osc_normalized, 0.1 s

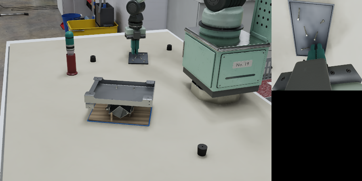R 188 -473 27, 1 0 -100, 100 -6 1, 6. Camera 674 1009 591, -28 -85 -45, -95 31 2

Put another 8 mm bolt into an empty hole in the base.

[0.000, 0.000, 0.000, 0.000, -0.001, -0.097, 1.00]
